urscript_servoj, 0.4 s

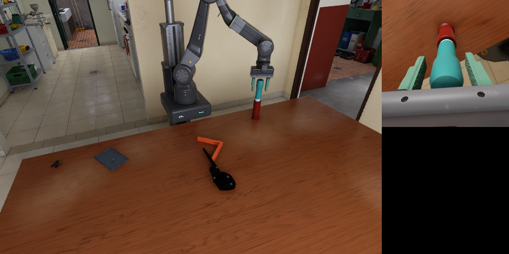R joints -59 27 96 0 56 85, 336 336 182, 0 0 -100, -43 -90 0, 58. Torso joints 420. Base. Camera 1305 -374 703, -80 25 -55, 33 94 -4
servoj([-1.0334, 0.4785, 1.6730, 0.0043, 0.9829, 1.4757])
rq_move(119)
set_torso([0.420])
set_base([0.000, 0.000, 0.0000])

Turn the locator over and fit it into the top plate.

servoj([-1.0311, 0.4140, 1.6240, 0.0042, 1.0957, 1.4739])
set_base([0.000, 0.000, 0.0002])
